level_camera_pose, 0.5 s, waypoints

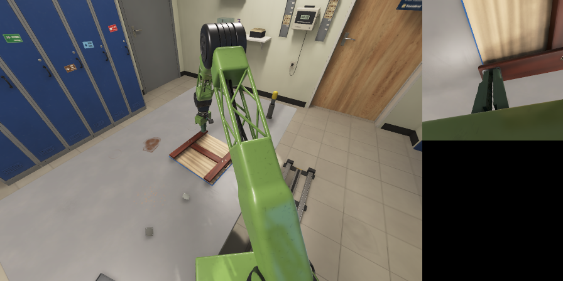R -49 718 888, 0 100 0, -60 0 -80, 5. Base. Head -5 42. Camera 748, 0 67 74, 100 0 0
R488680472500600500440500420005 B500500500 E500500

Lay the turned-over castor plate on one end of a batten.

R488681471500600500440500420000 E501500
